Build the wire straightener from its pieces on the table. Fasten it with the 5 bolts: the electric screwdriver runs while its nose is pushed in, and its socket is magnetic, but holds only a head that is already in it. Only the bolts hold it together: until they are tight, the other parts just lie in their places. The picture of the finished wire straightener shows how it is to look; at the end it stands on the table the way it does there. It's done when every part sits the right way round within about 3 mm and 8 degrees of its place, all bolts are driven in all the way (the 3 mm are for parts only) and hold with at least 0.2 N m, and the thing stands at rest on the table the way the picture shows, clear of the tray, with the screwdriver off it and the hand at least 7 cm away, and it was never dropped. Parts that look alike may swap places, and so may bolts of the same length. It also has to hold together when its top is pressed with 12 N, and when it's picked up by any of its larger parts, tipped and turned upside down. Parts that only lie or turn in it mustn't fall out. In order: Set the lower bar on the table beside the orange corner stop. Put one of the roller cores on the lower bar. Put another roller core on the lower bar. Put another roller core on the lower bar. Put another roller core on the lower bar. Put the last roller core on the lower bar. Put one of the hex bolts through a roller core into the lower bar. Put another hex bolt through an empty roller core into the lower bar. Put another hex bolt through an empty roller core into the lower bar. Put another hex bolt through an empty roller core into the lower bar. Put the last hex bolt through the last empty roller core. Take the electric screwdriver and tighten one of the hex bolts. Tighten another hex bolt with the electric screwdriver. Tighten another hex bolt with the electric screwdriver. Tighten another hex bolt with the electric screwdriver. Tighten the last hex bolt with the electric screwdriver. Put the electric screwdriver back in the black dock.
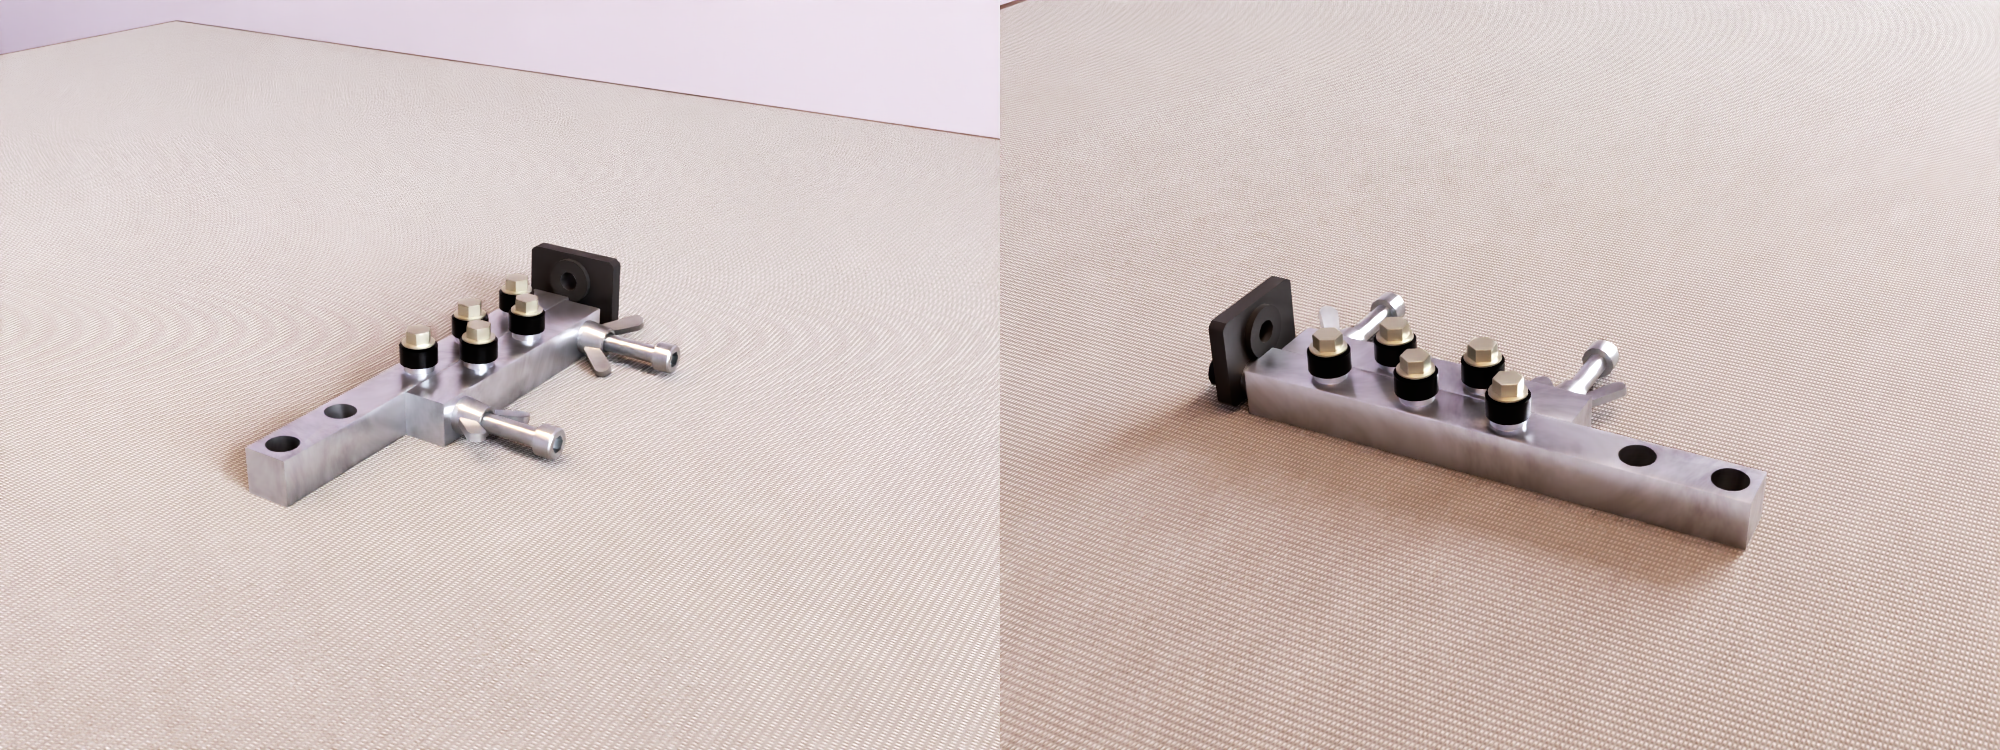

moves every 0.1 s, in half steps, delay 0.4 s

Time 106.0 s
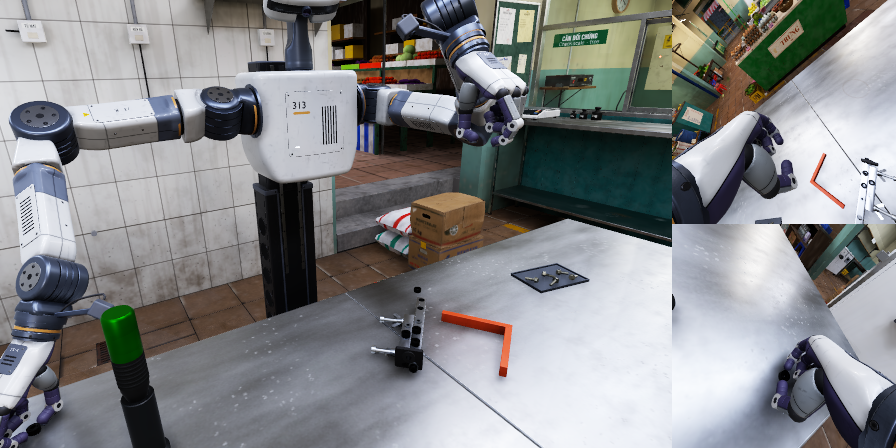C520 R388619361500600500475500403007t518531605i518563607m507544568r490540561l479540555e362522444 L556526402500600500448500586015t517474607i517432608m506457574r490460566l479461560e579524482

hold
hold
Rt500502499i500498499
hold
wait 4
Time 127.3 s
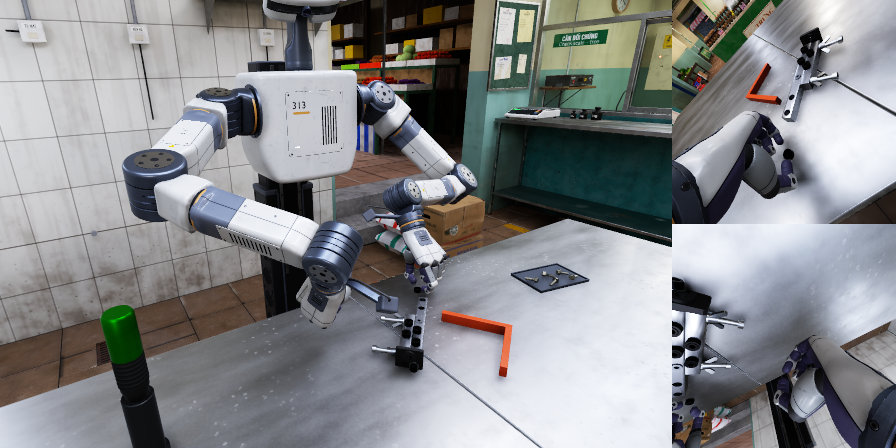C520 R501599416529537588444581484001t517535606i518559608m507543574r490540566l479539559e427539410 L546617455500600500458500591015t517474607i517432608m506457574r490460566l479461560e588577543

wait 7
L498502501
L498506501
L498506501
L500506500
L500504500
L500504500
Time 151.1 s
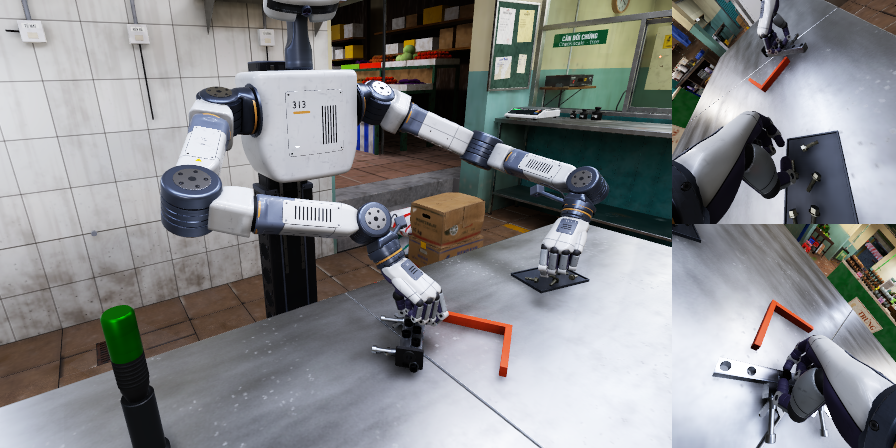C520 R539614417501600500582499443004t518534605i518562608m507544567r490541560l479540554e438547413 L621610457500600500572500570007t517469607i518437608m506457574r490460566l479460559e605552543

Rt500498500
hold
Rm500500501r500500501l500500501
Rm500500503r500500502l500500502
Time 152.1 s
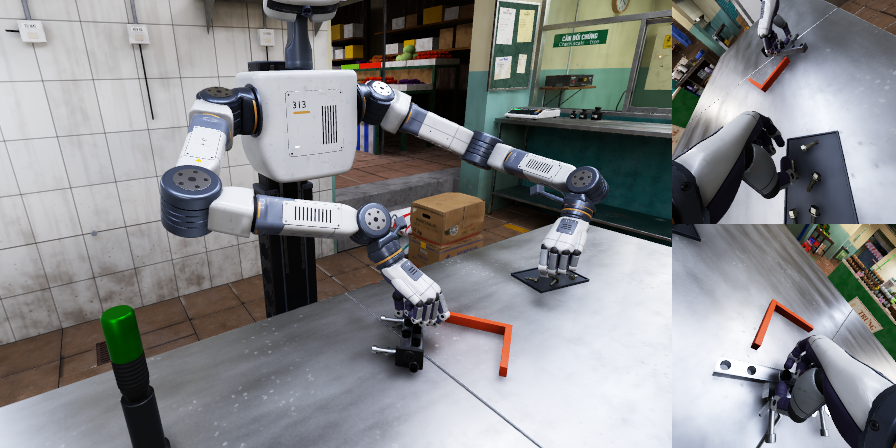C520 R538614417501600500582499443012t518528606i518566607m507544570r490540562l478540556e438547413 L621610457500600500572500570007t517469607i518437608m506457574r490460566l479460559e605552543

hold
Rm500499502r500500502l500500501
Ri500501500m500499503l500499502
Rr500500502
Rt500499500m500500502r500500502
Rm500500502l501500501
Rl501500501
Rr500500501
Rl500500501
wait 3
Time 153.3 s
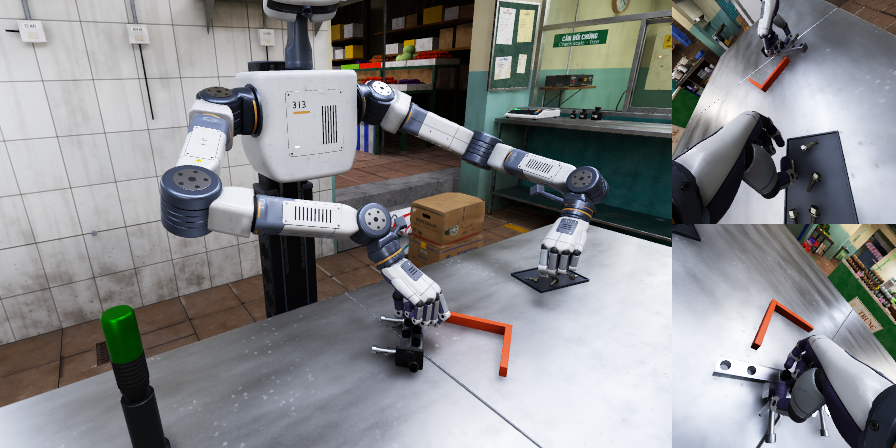C520 R538614417501600500582499443013t518527606i518567607m507543574r490540566l479539560e438547413 L621610457500600500572500570007t517469607i518437608m506457574r490460566l479460559e605552543

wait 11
R500484500
R501458502
R494438501508510502500t500501500i500499500
R483436498523524505500t500506498i500495498m500500498r500500498l500500498
R474444494534534508500t500511496i501490496m500500497r500500497
R471460493536538512500t502516493i503486493m500500497r500500497l501500497
R471474493536540516500t502512496i502490496m500500497r500500497l501501497
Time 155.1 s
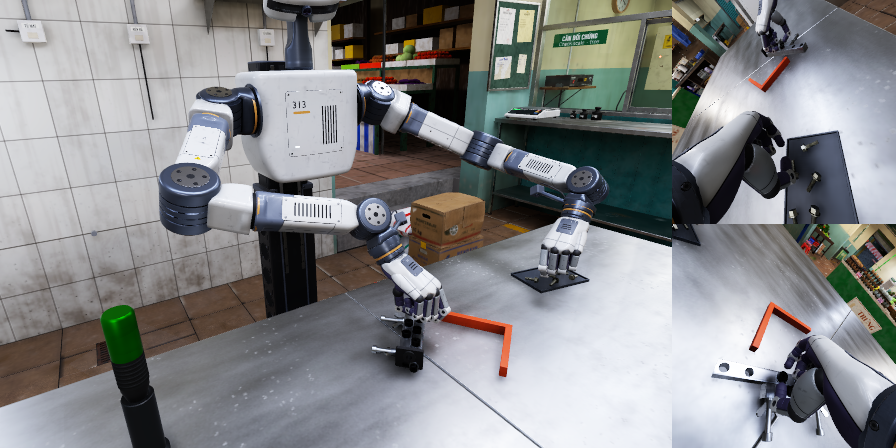C520 R538608417501600501581500442013t518527606i518567607m507543574r490540566l479539560e438544411 L621610457500600500572500570007t517469607i518437608m506457574r490460566l479460559e605552543

R471484493536540519500t501510497i501492498m500500497r500500497
R469490494536540519500t500505499i500496501m500500497r500500497l500500498
R469496494534540520500t501505498i501495499m500500497r500500497l500500498
R471500493532538521500t499493503i499505504m500500503r500500502l500500502
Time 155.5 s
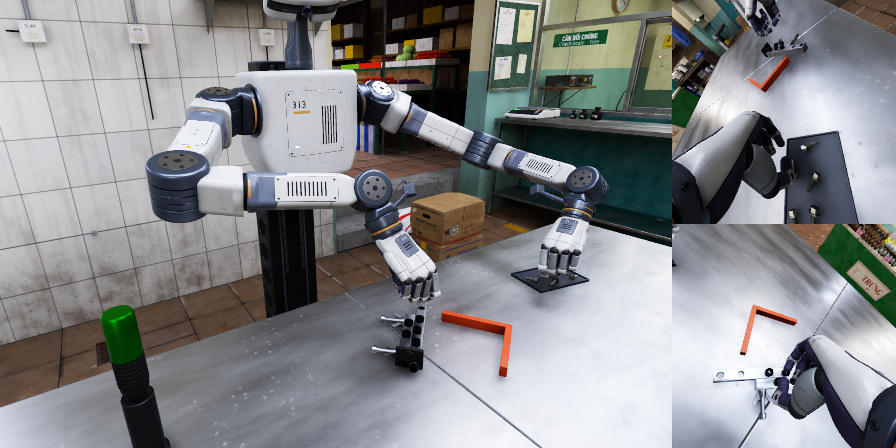C520 R533598417497597524564520426000t519541601i520554602m507543571r490540563l479539557e436539410 L621610457500600500572500570007t517469607i518437608m506457574r490460566l479460559e605552543

R471502493532538521500t499493503m500500506l500499503
R469504494530540522500m500500506
R466504496530540522500r500500502l500500502
R466506496530538522500r500500502l500500502
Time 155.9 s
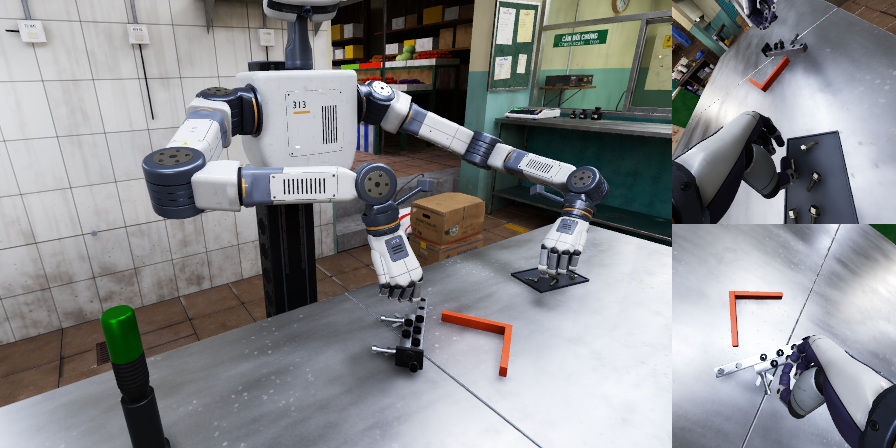C520 R526596417495587549536548420000t519542603i520553604m507543567r490540560l479540554e436538410 L621610457500600500572500570007t517469607i518437608m506457574r490460566l479460559e605552543

R466506496531538524500r500500502
R464508497531538524500r500500502l500500502
R462508498531538524500
R462508498531538524500
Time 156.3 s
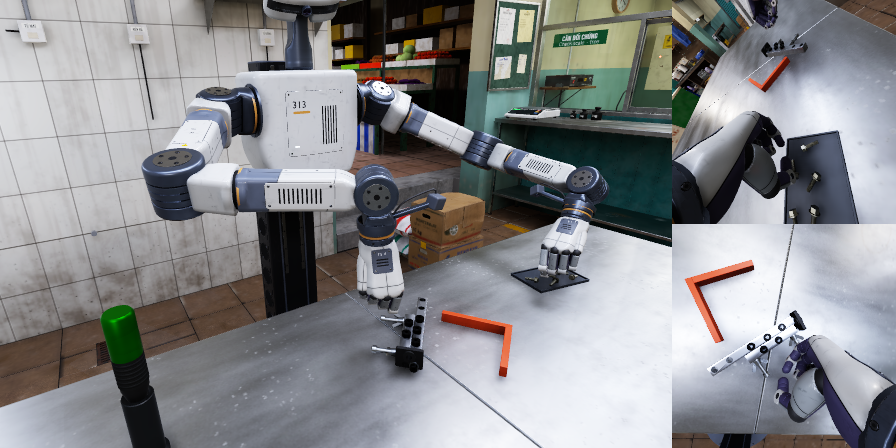C520 R519596417501572569503569428001t518535606i519559608m507543574r490540563l479539558e435540410 L621610457500600500572500570007t517469607i518437608m506457574r490460566l479460559e605552543

R462510498531538524500
R462514501530538525500
R463514500529534523500
R465512499523526517500
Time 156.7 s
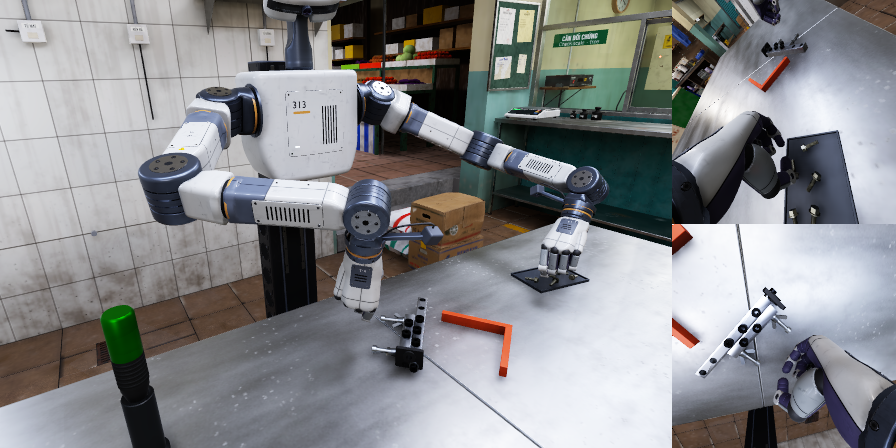C520 R512597417511556582472581449001t518535606i519559608m507543574r490540566l479539560e432542411 L621610457500600500572500570007t517469607i518437608m506457574r490460566l479460559e605552543

R469508497513516511500
R477506496507508508500
R490502499
hold
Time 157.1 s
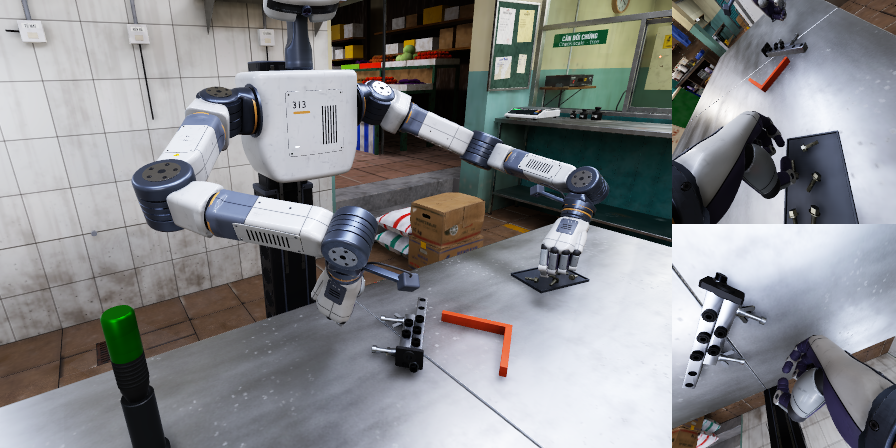C520 R505599417526540588448583477001t518535606i519559608m507543574r490540566l479539560e428545412 L621610457500600500572500570007t517469607i518437608m506457574r490460566l479460559e605552543

R500500500500500500500
hold
hold
hold
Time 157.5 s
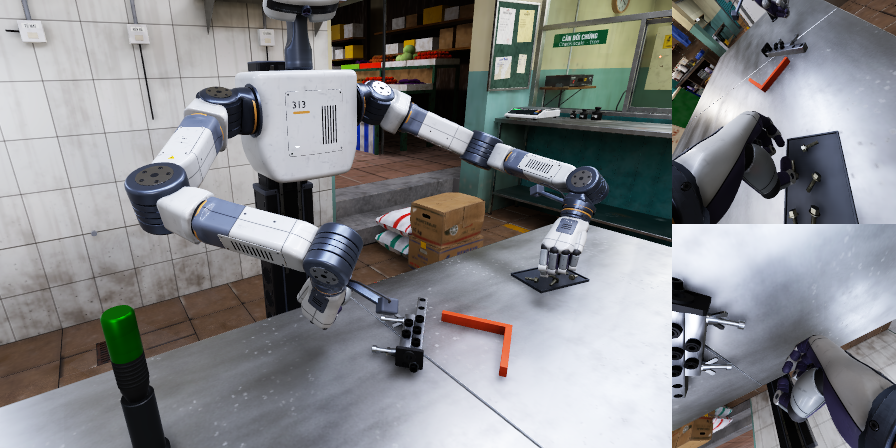C520 R501599416529537588444581484001t518535606i519559608m507543574r490540566l479539560e427545412 L621610457500600500572500570007t517469607i518437608m506457574r490460566l479460559e605552543

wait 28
L498500501
L490502510499494498500
L477506524499486498500
R501500502 L473516526500482500500
L478526519500482500500
L489530509500488500500
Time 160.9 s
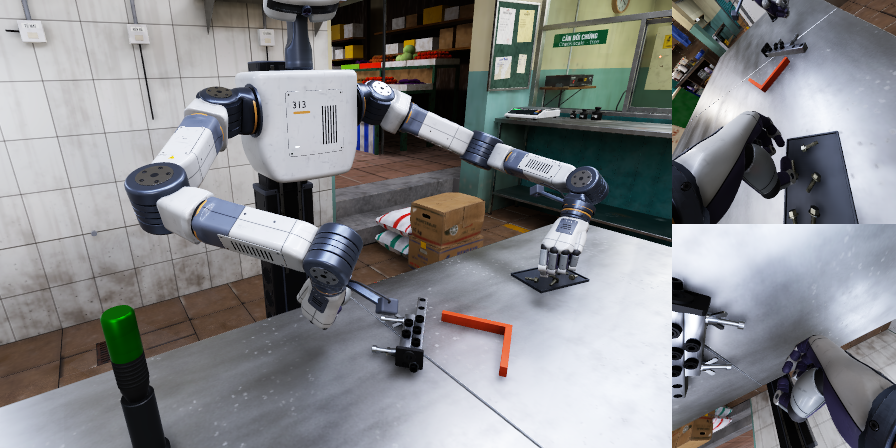C520 R501600416530537588444581484001t518535606i519559608m507543574r490540566l479539560e426545412 L620610458500600500571500571007t517469607i518437608m506457574r490460566l479460559e605552545

L496528502500494500500
L504518503500494500500
L508508510500488500500
L510502515500482500500
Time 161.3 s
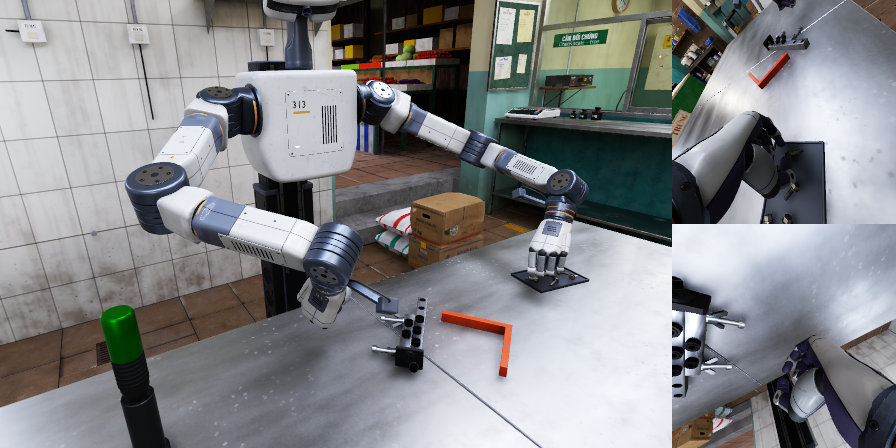C520 R501600416530537588444581484001t518535606i519559608m507543574r490540566l479539560e427546412 L616615462501600500562500578007t517469607i518437608m506457574r490460566l479460559e605553554

L509500516500480500500
L504500516500480500500
L504500516500480500500
L501500513500482500500
